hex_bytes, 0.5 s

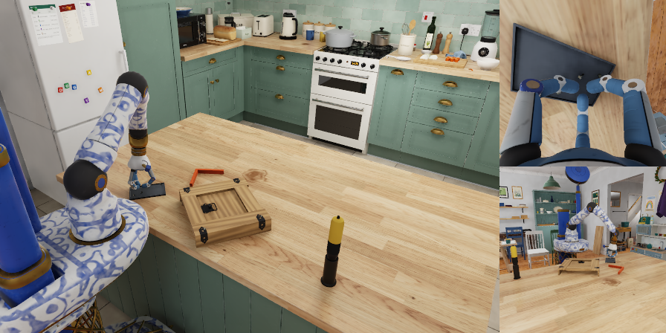R -465 843 1317, -7 98 -18, -99 -9 -12, 14, tips 0 -15 132, 13 8 132, -13 8 132. Base. Camera 868, 0 49 87, 100 0 0

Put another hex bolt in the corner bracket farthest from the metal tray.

8587BB8A572297E801E65800800800800800800800800800800800800
